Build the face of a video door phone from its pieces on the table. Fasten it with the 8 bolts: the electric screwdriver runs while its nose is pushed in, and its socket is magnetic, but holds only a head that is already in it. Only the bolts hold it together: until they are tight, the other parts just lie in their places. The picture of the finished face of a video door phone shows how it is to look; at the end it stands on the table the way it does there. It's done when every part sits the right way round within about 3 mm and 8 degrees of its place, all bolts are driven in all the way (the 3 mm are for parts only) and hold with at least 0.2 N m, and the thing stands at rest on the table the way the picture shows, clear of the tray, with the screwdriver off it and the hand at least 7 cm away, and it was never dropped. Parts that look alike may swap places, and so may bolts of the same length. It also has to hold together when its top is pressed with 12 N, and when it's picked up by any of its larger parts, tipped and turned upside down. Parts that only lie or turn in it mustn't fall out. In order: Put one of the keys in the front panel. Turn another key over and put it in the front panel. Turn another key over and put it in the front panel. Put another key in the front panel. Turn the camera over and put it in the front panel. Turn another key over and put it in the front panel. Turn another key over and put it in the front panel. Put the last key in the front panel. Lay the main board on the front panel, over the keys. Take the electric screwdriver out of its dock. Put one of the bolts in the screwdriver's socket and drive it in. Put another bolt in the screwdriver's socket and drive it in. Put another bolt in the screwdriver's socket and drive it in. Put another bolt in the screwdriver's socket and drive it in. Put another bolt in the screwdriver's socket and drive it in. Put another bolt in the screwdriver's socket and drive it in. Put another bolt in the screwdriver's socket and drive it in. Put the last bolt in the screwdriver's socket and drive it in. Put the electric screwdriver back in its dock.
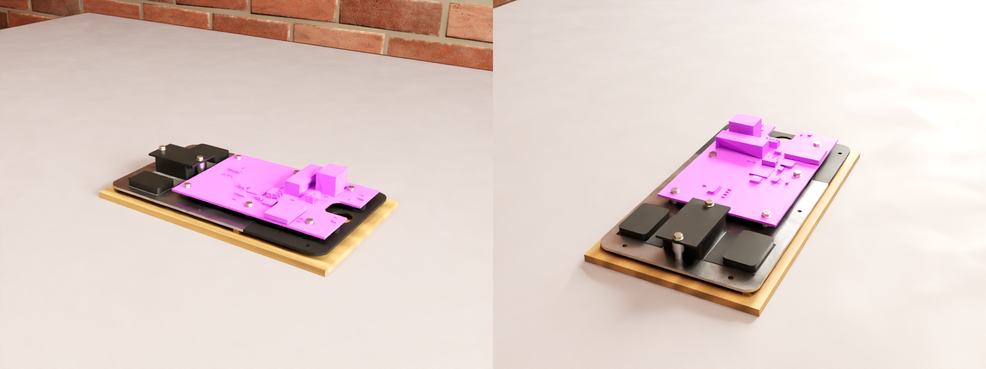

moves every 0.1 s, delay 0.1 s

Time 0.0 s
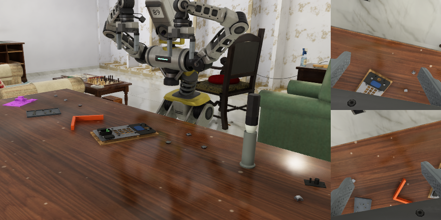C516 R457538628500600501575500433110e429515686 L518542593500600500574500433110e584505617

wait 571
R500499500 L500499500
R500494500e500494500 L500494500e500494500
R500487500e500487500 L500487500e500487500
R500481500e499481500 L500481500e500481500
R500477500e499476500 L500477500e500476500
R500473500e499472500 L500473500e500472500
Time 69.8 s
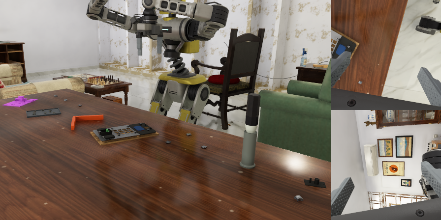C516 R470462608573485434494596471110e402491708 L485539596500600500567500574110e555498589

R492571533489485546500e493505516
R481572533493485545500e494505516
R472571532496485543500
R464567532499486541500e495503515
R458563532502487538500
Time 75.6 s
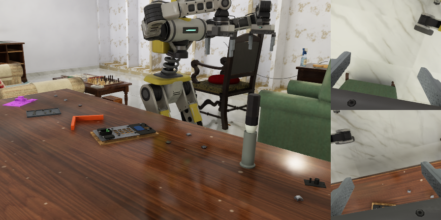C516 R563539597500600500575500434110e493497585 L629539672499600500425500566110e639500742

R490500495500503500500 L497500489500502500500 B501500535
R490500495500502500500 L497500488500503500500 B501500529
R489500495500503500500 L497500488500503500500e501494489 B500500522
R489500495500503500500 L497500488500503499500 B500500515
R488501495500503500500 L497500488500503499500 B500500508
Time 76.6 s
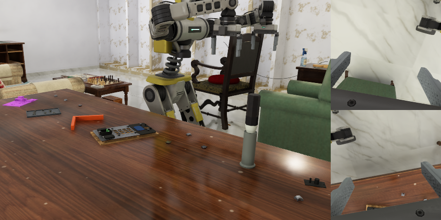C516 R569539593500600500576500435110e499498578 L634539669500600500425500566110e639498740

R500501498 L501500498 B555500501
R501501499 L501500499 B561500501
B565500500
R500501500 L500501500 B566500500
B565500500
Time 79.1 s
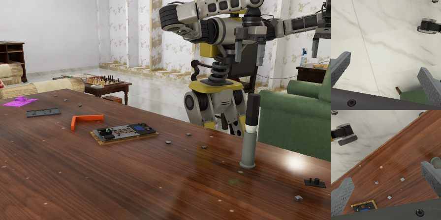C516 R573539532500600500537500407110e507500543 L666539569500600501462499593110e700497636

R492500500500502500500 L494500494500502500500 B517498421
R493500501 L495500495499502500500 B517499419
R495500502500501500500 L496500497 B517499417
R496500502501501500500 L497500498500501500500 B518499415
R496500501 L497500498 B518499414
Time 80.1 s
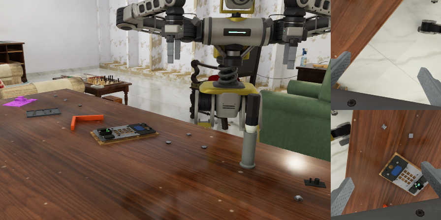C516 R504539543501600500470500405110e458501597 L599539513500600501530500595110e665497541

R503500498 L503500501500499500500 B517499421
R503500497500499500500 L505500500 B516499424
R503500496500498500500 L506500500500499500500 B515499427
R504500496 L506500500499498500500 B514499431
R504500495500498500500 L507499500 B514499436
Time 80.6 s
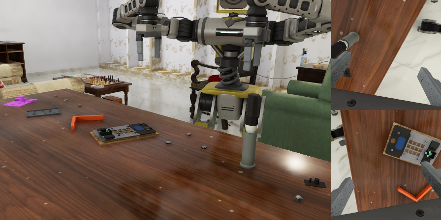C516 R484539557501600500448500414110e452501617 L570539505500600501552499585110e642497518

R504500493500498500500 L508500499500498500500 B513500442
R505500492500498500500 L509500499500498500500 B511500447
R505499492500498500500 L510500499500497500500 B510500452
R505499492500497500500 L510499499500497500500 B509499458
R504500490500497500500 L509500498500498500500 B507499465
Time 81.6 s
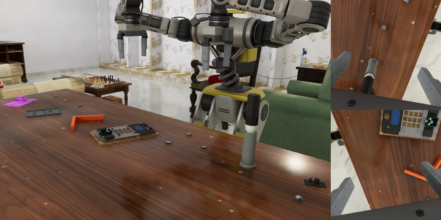C516 R469539568501600500433500425110e453498637 L543539502500600500567500574110e614497496

R505500490500497500500 L511500497500497500500 B518500500
R502500492 L506500497 B533500500
R499502494 L501501497 B541500499
R499502497 B538500499
B524500500
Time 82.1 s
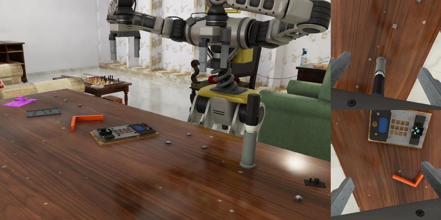C516 R460539553501600500435500424110e443498622 L536539489500600500565500576110e607498484

L502499502500499500500
hold
L502499501500500500500
R500500499500499500500
hold
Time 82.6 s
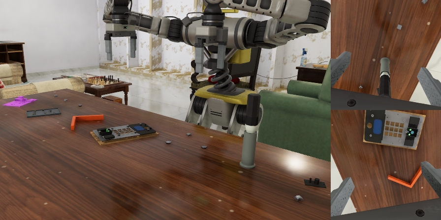C516 R459539552501600500436500423110e442498621 L536539488500600500564500576110e606498482

hold
hold
hold
hold
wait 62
R499501501 L500501501500500500497
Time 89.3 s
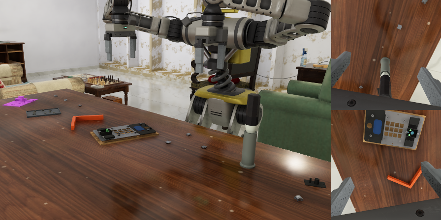C516 R459539552501600500436500423110e442498620 L536539488500600500564500576110e606498482

R497503504500501500500 L500505504500501500500
R493506509500503500493 L499510509500502500492
R488511515500506500500 L498518515500504500500
R483515522500508500491 L497526521500505500488
R477520528500510500500 L496533527500507500500
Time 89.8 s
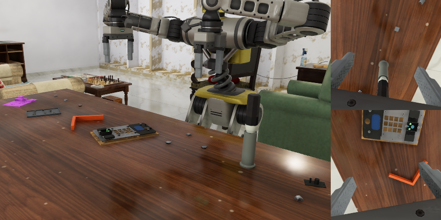C516 R454543558500600500430500428095e441501628 L535546494500600500568500573087e605501482

R474523533500512500492 L495537531500508500487
R472525536500512500500 L496540533500508500500
R473526537500512500492 L497541534500508500487
R473526538501513500500 L498541535500508500500e483514498
R474527538501513500492 L497541535501509500487
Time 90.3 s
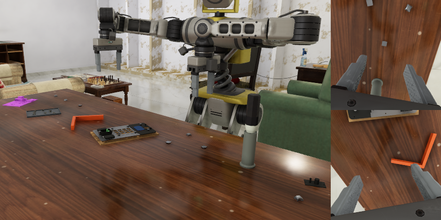C516 R440556577501600500416500446079e443508649 L533567511501600500578500562061e598509480

R474526536500513500500 L497540535501509500500
R474526535500512500492 L497539534500508500488
R474525536500512500500 L496538533500508501500
R474525537500513501492 L495537531500508501492
R473525537500513501500 L496532527500507500500
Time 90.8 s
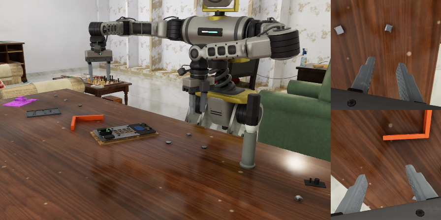C516 R426570596501600499406500467056e450513664 L531588529500600500587500549028e584520482

R472525537500513500492 L497525521500505500497e480514506
R471525536500513500500 L497518514501504500500
R472524535500513500492 L499511508
R473524535501512500500 L500505504500501501500
R473524536501512501492 L500501501
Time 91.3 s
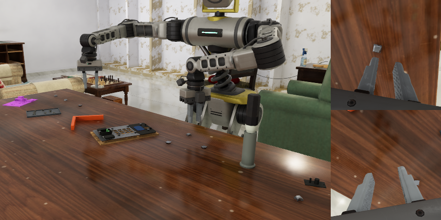C516 R412584615501600500401501490040e455515671 L530597536500600500590500544025e578525484

R473524535500512501500 L500500500500500500500
R474523533500512501495
R477520528500510500500
R482516522500508500500
R488511516500506501500
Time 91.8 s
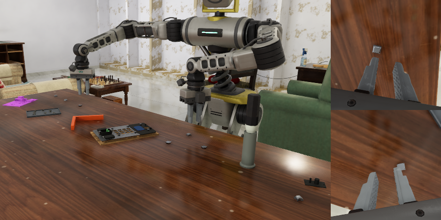C516 R399595631501600500400501509027e454515671 L530597536500600500590500544025e578525484

R493507510500503501500
R497503504
R499501501500500500503
hold
hold
hold
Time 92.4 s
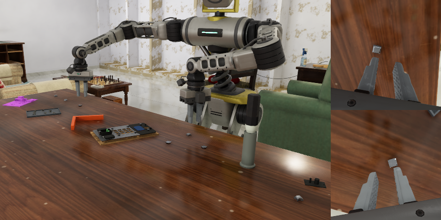C516 R397597634500600499401500512027e454516670 L530597536500600500590500544025e578525484

R500500499500500500495
hold
hold
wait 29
R499503500
R497506501500499500500
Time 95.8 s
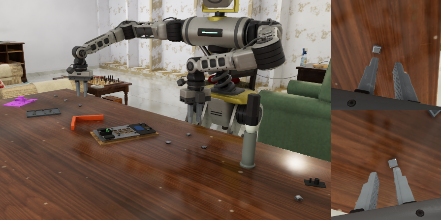C516 R397597634500600499401500512025e454516670 L530597536500600500590500544025e578525484

R495512501500498500500
R493517501500497500500
R493518501500497500500
R494517502500498500500
R496514502
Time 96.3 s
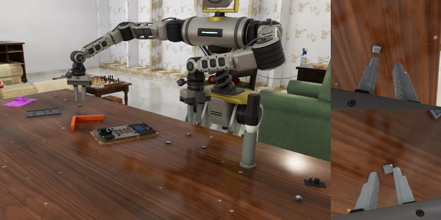C516 R394603634500600499400500509025e451517666 L530597536500600500590500544025e578525484

R498511501
R500508500
R500505500
R500503500
hold
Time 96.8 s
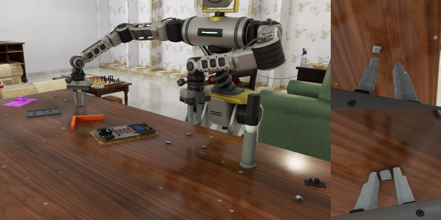C516 R393609635500600500400500508025e450519663 L530597536500600500590500544025e578525484

hold
R500499500500499500488
hold
hold
hold
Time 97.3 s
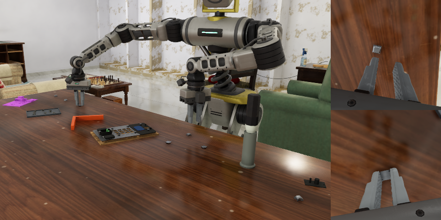C516 R393609635500600500400500507016e450519663 L530597536500600500590500544025e578525484

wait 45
R500499500
R500495499
R501490499
R503483497500499500500
R506479493500496500500
R510478484500491500500
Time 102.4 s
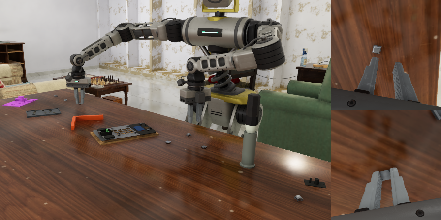C516 R394604634500600499400500506016e451517666 L530597536500600500590500544025e578525484

R515482476500485500500
R521487466500480500500
R526493460500476500500
R528496454500474499500
R529498453500473499500
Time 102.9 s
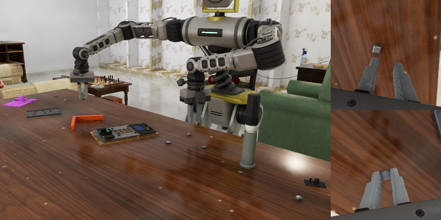C516 R405596618500600499404499472016e451516666 L530597536500600500590500544025e578525484

R530498453500473500500
R531497454500473500500
R532497454500472500500e488500477
R532497453500472500500
R531498453500473500500 L500500500
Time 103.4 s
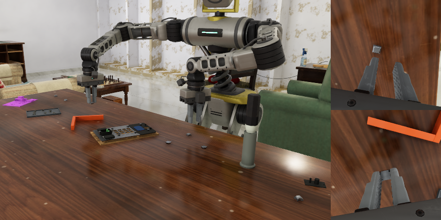C516 R419595595500600500426500433016e447518658 L530597536500600500590500544025e578525484

R531500454500473499500
R530500454500473499500
R531499454500473500500
R531499454499473500500e493501458
R531500454499473500500
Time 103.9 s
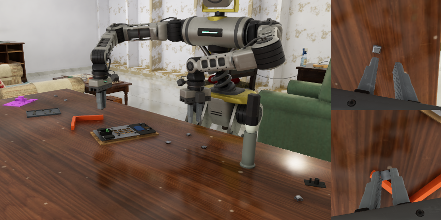C516 R436595570500600500468500405016e441520639 L530597536500600500590500544025e578525484

R531500454500473500500
R532501454500473500500
R532502454500473500500
R529503457500474500500
R525505462500477499500
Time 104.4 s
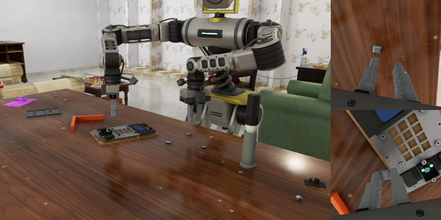C516 R454595543500600500523500403016e442522609 L530597536500600500590500544025e578526484

R519508470499482499500
R513512479499488500500
R508515487499493500500
R504515494500496500500
R502513498
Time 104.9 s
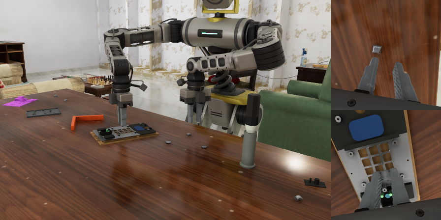C516 R461600531501600500546500411016e445525599 L530597536500600500590500544025e578526484

R501509500
R500505500
hold
hold
hold
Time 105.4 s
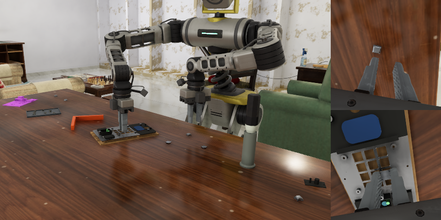C516 R462604531501600500547500412016e446527598 L530597536500600500590500544025e578526484

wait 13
R500501499
hold
R500503499
R500504499
R500505500
R500504500
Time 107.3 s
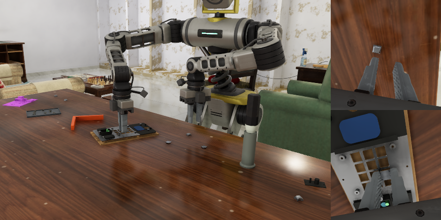C516 R462606530501600500547500412016e447528597 L530597536500600500590500544025e578526484

R499504500
R499503500500500500515
R500502500500500500505
hold
hold
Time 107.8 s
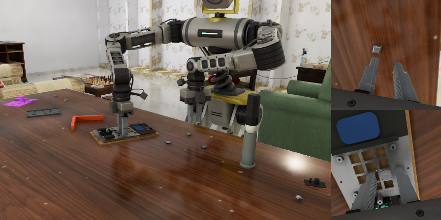C516 R462607530501600500547500412023e447529597 L530597536500600500590500544025e578526484

hold
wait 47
L500500500500501500500
L499501500500505500500
L499502499500511500500
L499504499500520500500
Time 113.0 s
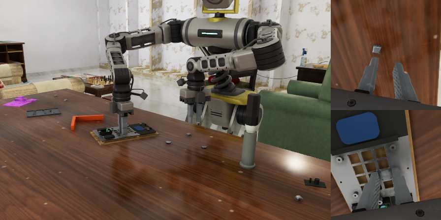C516 R462607530501600500547500412021e447529597 L530597536500600500591500541025e578526484

L499506499500528500500
L498507500500534500500
L498507500500537500500e493493502
L498507500500538500500
L498507500500538500500
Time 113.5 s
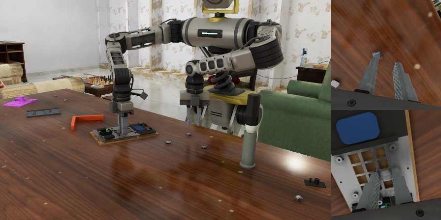C516 R462607530501600500547500412021e447528597 L529600536500600500599500483025e575523485

L498507500500538500500
L497506500500538500500
L498506500500537500500
L499507500500535500500
L499509500500528500500
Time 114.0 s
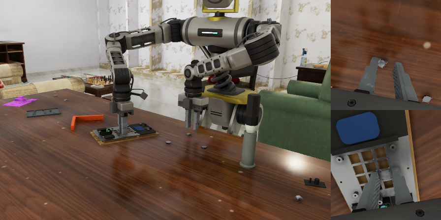C516 R462607530501600500547500412021e447528597 L528604536500600500566500424025e572521486

L498510500500520500500
L499510500500511500500
L500510501500505500500
L500508501
L500506500500500500488
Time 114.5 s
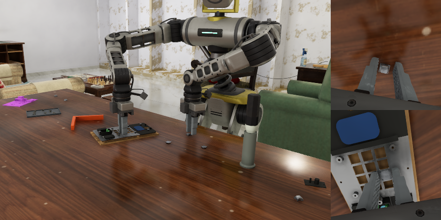C516 R462607530501600500547500412021e447528597 L528609536500600500543500410025e570523487

hold
hold
hold
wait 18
R500499500 L500499500
R500496500 L500496500
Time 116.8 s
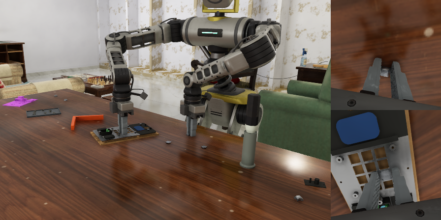C516 R462607530501600500547500412021e447528597 L528610536500600500544500410016e570524487

R500491500 L500491500
R501483499500501499500 L500484500501499500500
R503476499499503497500 L499478500503496500500
R508471500498505492500 L498472499507493501500
R512467500497508486500 L496467498512489501500e523484491
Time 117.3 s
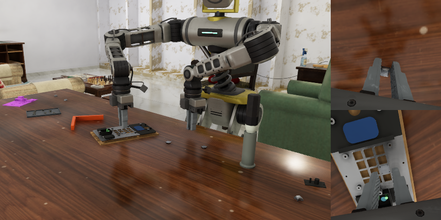C516 R463599530504600499545497411021e446525598 L528602536500600503547503412016e572520486

R517465500496512480500e493495518 L493466497517484501500
R520464499495515476504 L491466497521480501500
R522464499495517472500 L489466496524477502500
R522465500496518470500 L489466495525476501500
R522462500496517470497 L487465494525477500500
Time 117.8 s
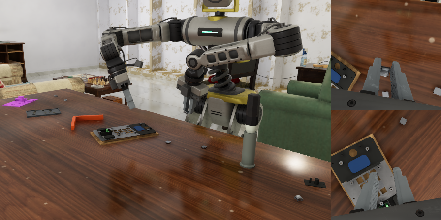C516 R474578530546587483510475404025e442524611 L523582534489591540575534444016e592516481

R523461500495517470500 L487466494526477500500
R522461500496517469500 L488466494527477500500
R521460500497516469500 L489464494527477499500
R521459499497516469500 L488464494527478498500
R520459498496515469500e501509523 L488464493527479498500
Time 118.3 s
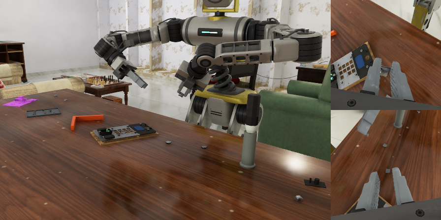C516 R484558530574554461470474408022e441528622 L517565531469567567588547494016e603519481

R519459497497515469505 L488464491528479498500
R517461497497514469500 L489464490528480499500
R514465498497512473497 L488464490529480499500e516506504
R511473499498509478500 L487464490529481498500
R508482499498506485500 L487464489529482498500
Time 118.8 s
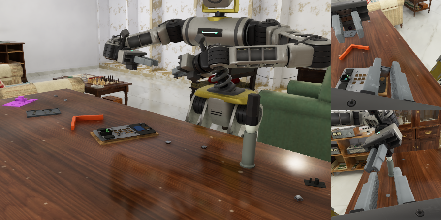C516 R493537529578507438438496421025e443535634 L509543525440527576580529553016e614524483

R505490499499504491500 L487466490527484498500
R502495500499502496500 L486471493523486499500
L486478498518489499500
R500500500 L487486501513493499500
L489491504507496500500
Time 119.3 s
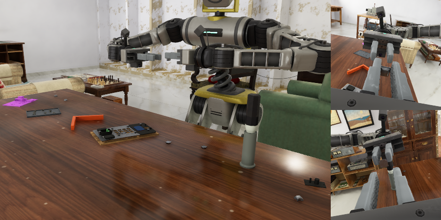C516 R494534528576500435435500424025e444537636 L502530522425502566566501575016e616528484

L492496505503498500500
L495498505
hold
L499500501
hold
